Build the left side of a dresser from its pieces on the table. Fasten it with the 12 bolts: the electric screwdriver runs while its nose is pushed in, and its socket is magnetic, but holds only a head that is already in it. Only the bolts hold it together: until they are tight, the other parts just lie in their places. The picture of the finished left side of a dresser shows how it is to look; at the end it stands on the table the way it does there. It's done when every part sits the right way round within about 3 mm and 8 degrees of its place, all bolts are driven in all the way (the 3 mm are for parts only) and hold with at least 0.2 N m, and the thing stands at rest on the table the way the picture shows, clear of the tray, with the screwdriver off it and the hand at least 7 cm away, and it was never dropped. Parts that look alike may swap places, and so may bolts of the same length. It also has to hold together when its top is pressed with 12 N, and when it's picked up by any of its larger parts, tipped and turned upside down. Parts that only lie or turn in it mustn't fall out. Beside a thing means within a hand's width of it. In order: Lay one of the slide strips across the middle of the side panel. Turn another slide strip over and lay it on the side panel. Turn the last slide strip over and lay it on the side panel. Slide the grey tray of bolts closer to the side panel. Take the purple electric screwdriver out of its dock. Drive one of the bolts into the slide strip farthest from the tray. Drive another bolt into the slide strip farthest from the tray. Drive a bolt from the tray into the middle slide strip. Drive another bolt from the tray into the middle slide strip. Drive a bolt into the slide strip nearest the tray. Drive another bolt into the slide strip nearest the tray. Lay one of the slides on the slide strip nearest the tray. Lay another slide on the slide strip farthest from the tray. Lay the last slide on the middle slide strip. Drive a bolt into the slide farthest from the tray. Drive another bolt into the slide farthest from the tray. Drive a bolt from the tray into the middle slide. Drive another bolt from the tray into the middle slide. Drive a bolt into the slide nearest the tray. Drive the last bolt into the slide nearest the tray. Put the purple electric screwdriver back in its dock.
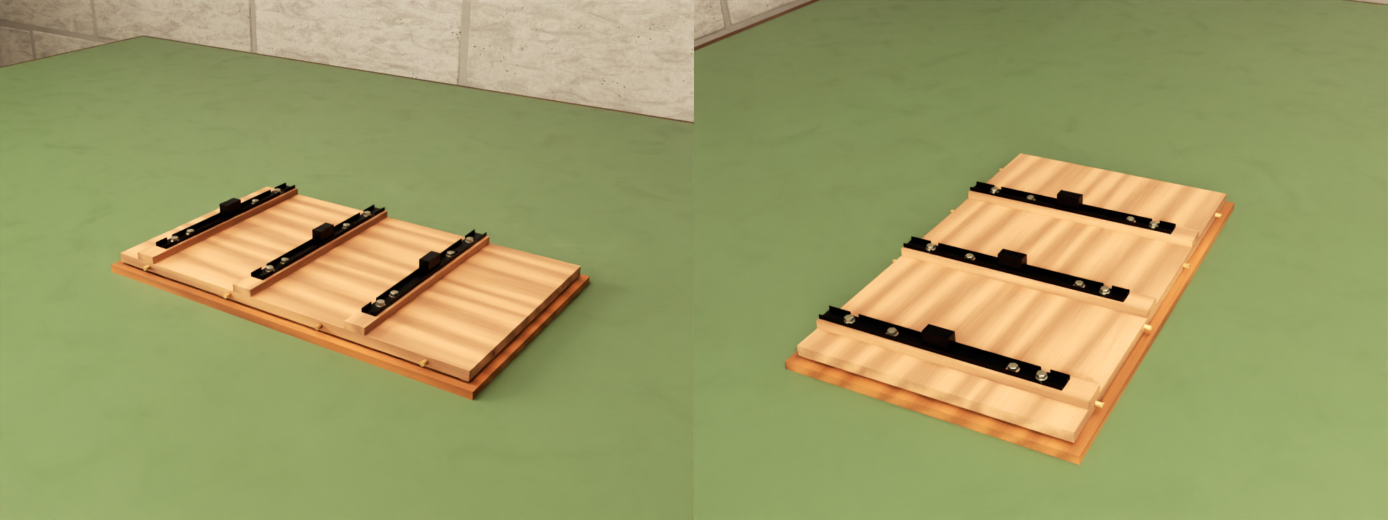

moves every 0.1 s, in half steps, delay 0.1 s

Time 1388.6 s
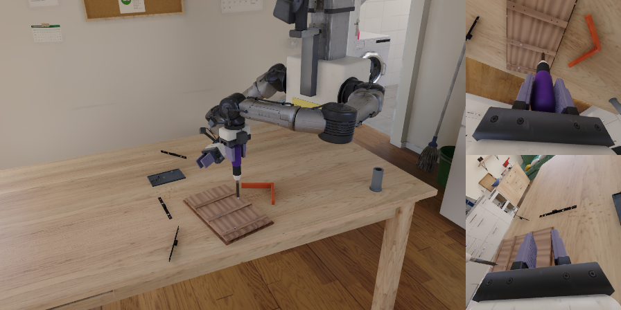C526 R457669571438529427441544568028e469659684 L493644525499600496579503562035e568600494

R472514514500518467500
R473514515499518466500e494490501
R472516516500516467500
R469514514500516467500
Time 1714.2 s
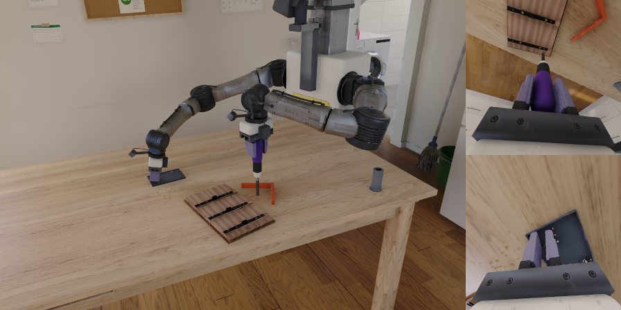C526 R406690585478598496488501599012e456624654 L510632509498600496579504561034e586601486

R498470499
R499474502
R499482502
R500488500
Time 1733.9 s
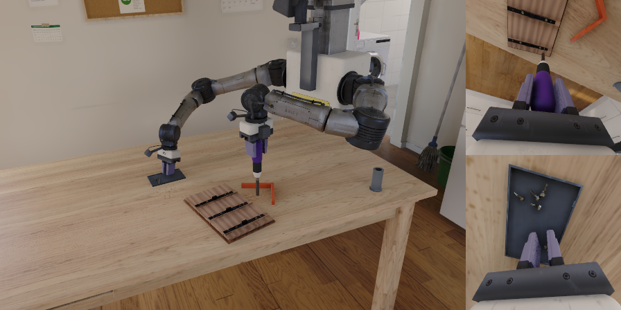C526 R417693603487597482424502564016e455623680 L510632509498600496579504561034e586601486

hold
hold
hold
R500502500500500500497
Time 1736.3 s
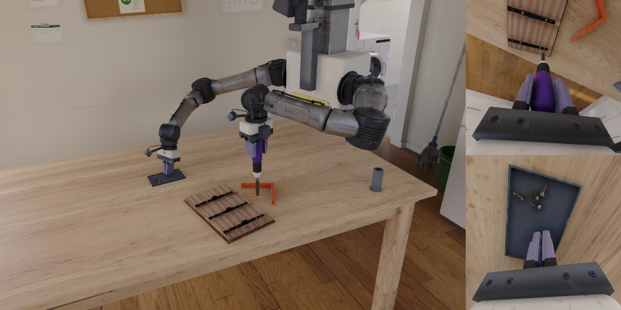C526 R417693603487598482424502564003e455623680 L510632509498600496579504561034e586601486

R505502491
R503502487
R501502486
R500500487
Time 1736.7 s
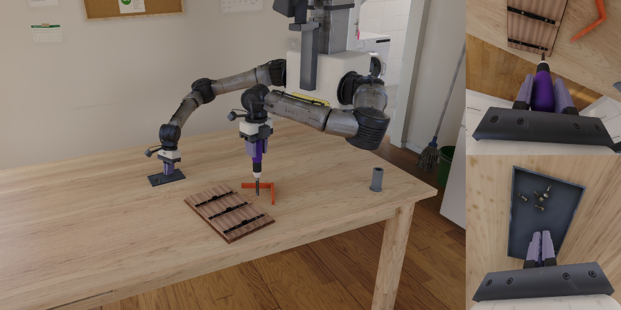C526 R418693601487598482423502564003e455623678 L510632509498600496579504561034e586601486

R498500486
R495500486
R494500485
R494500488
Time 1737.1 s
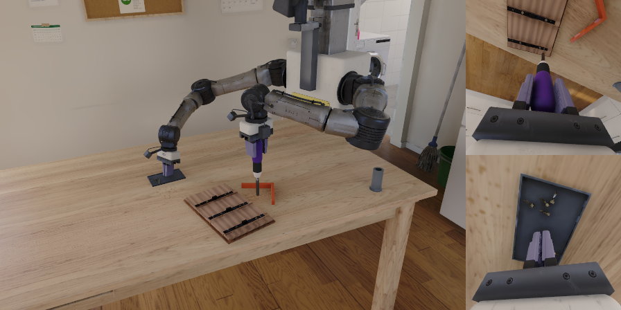C526 R418693598488598482424502564003e455623675 L510632509498600496579504561034e586601486

R496500492
R498500496
R498500496500500500515
R500500497500500500509
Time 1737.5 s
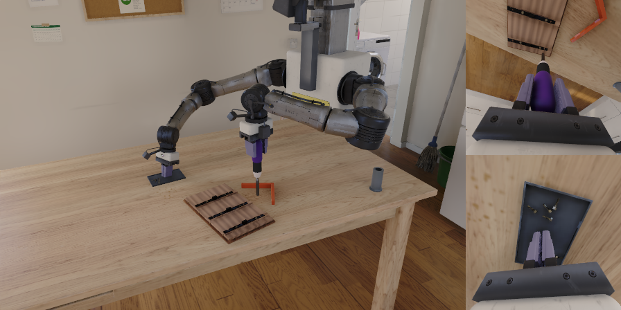C526 R417693597487598482424502564003e455623674 L510632509498600496579504561034e586601486

hold
hold
hold
hold
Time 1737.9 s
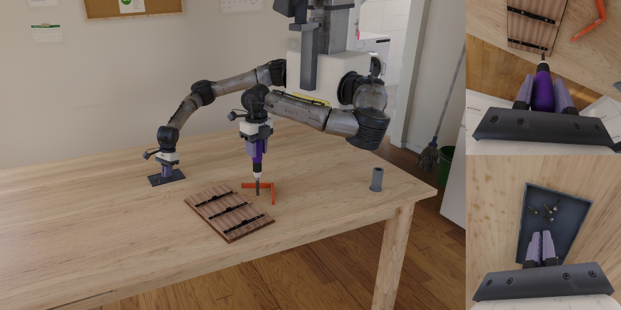C526 R417693596487598482424502564012e455623674 L510632509498600496579504561034e586601486

hold
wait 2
R499496502
R499492502500500500516
R498484499
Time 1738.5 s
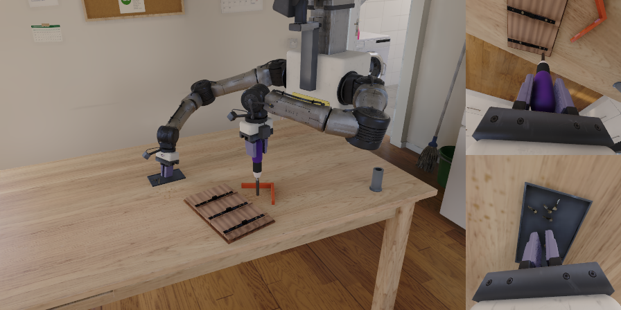C526 R417692597487598482424502564012e455623674 L510632509498600496579504561034e586601486

R500476497
R500470497
R498470499
R497476500
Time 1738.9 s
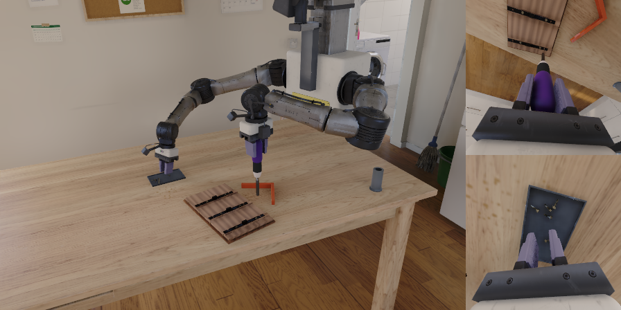C526 R417686596487598482424502564028e454621675 L510632509498600496579504561034e586601486

R499482502
hold
hold
hold
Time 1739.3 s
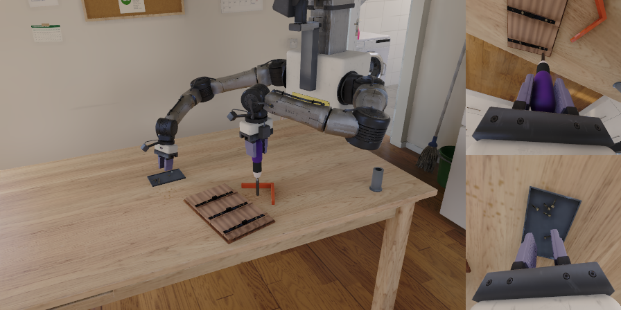C526 R417684597487598482424502564028e454620675 L510632509498600496579504561034e586601486

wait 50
R500500500502498501500 L495494504
R500500500504494501500 L487488510
R500500500507486501500 L475478519503502500500
R500500503512478501500e497490488 L464468527504504498500e462466516
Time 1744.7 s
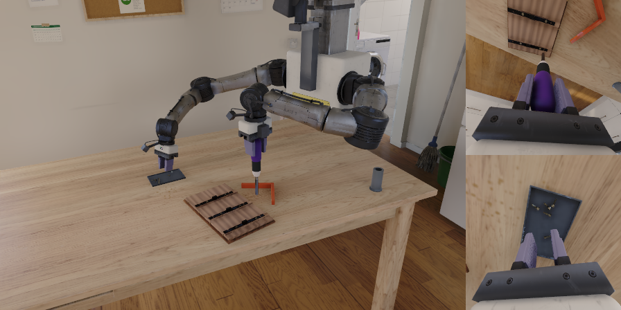C526 R417684597488598484421501562028e454620674 L508630511498600497579503561034e583600487

R502500504514474501500 L453460537
R499502504516470502500 L447456542501502498500e441460530
R499504504519466502500 L443458547
R499504504519466502500 L442458549e441452540
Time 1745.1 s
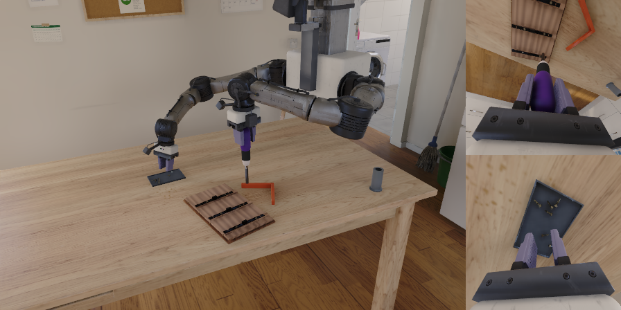C526 R416685598489599492410494544028e453618671 L498622519500600499581501559034e570591493

R499502504519468502500 L442460549e446450544
R499502507519468502500 L444458545498498503500
R499502507517466501500 L450460542496498502500
R499502504517466501500 L458462538496498502500
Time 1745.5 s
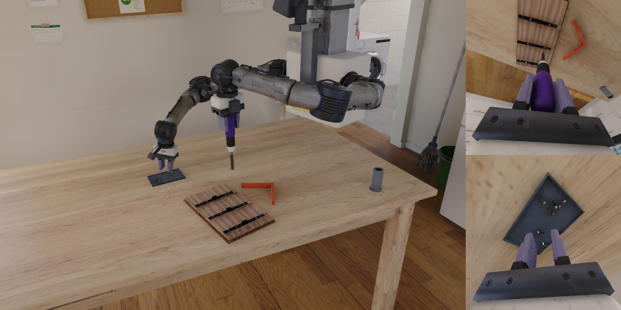C526 R416685599489599503402488519028e453617667 L486614529499600498580502560034e559583503

R499502504518468504500 L468472528498498503500
R499502504518468504500 L478480518498498503500
R498502506519466502500e499488484 L488490509
R498502506519466502500
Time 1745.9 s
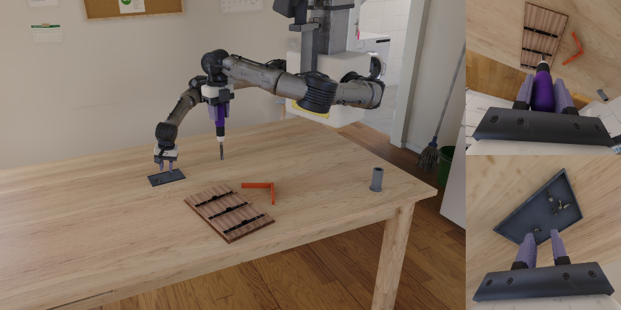C526 R416685601485598512401486492028e453616664 L479608535498600496579504561034e554580508

R496502505517468501500
R498504503517468501500
R496502505519466502500 L500498500
R496500505518466504500
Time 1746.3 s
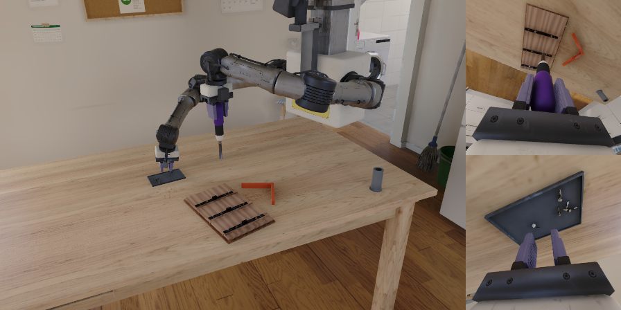C526 R414686602480596521407488466028e453615661 L479608535498600496579504561034e554580508

R496500505518468504500
R499502504519468502500
R498502503519466502500
R498502503517466501500
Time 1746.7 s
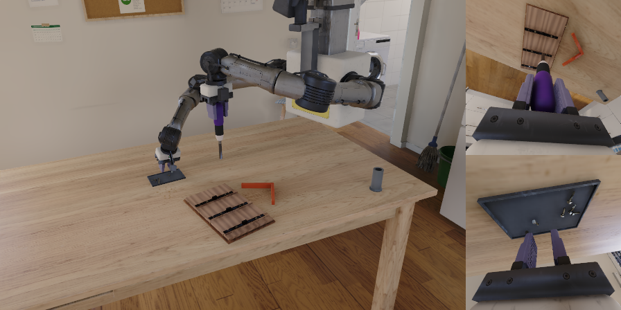C526 R414686603472592528418493443028e453614659 L479608535498600496579504561034e554580508

R498500503516470502500e499488492
R498500503513474503500
R497498500510482500500
R499500502507488501500
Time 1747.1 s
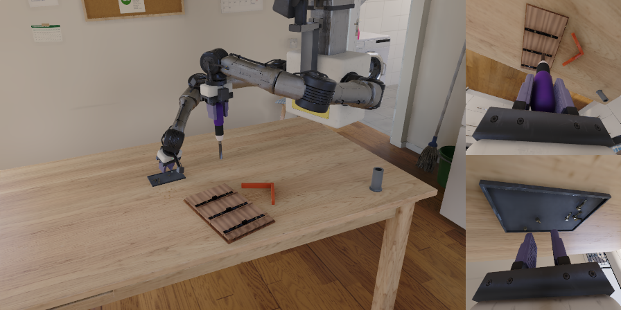C526 R413686603465588531433499426028e453612658 L479608535498600496579504561034e554580508

R500500500
hold
R500500500500500500500
hold
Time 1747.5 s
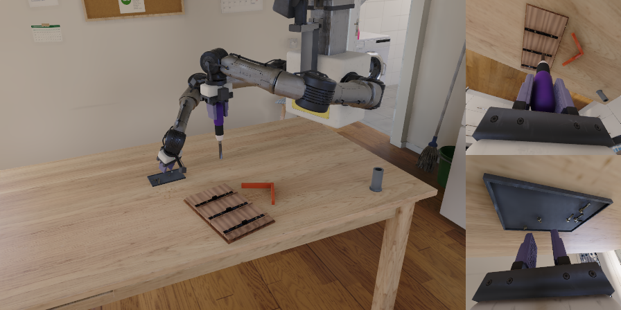C526 R413686603463587532435500424028e453612658 L479608535498600496579504561034e554580508

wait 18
R498500499500500500497
hold
R501502498
R502506501500500500497
R502510501
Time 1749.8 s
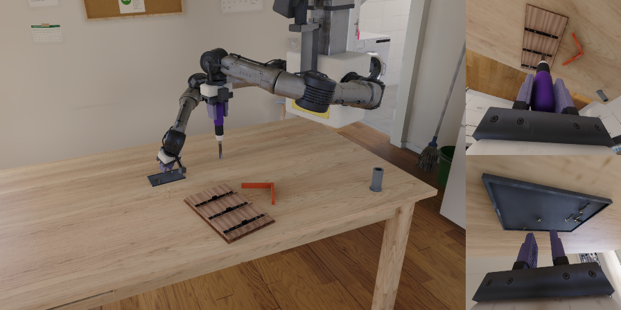C526 R413686603463587532435500424022e453612658 L479608535498600496579504561034e554580508

R500510503500500500497
R502512501
R499512502500500500497
R497512500
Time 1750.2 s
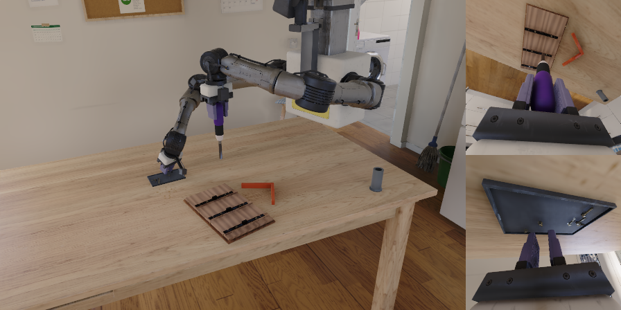C526 R413689604463587532435500424016e453614658 L479608535498600496579504561034e554580508

R498510499500500500497
R498508499
R500508500500500500497
R500510500
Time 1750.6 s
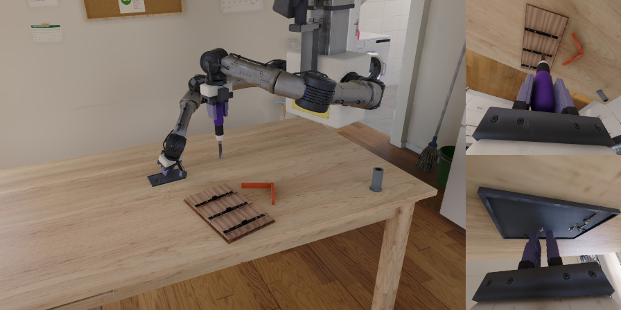C526 R413691603463587532435501424010e454615657 L479608535498600496579504561034e554580508

R500508500500500500497
R500500500
R502500501500500500503
hold
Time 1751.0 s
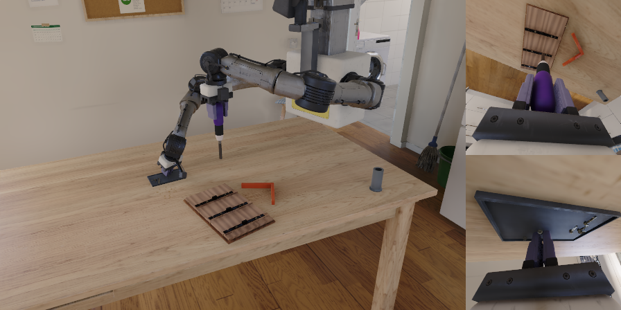C526 R413691603463587532435501424005e454615657 L479608535498600496579504561034e554580508

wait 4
R500500500500500500497
hold
hold
R500500500500500500506
hold
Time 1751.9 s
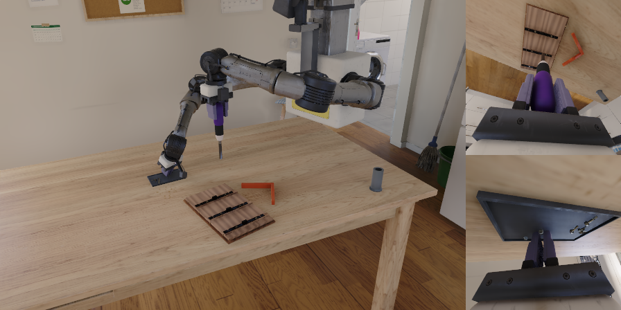C526 R413691603463587532435500424003e454615657 L479608535498600496579504561034e554580508

R500500500500500500506
hold
hold
hold
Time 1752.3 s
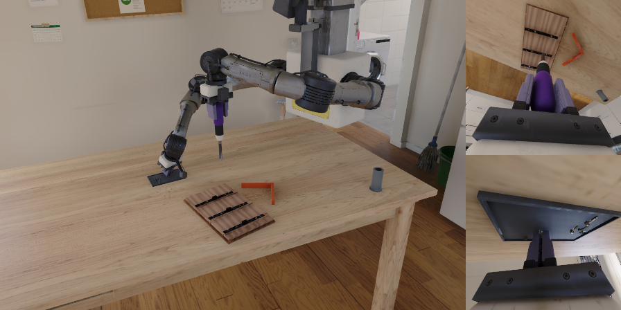C526 R413691604463587532435500424003e454615657 L479608535498600496579504561034e554580508

hold
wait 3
R498498499
R497494500
R499488502
